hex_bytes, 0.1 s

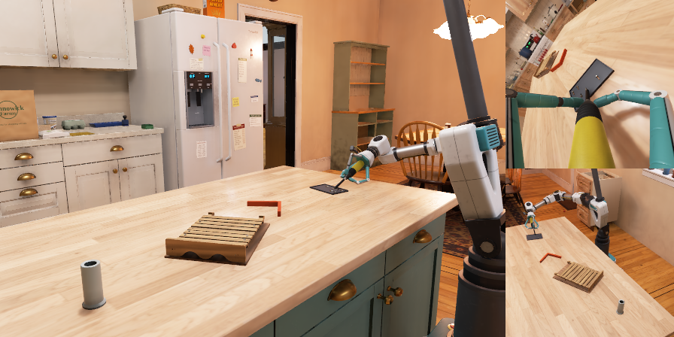R 408 413 1737, -72 49 -49, 30 86 41, 20, tips 0 -17 166, 13 7 166, -16 7 166. Base. Camera 446, 0 20 98, 100 1 0

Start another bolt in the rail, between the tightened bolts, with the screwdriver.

8027F081C800800800F78800800800800800800800800800800800800
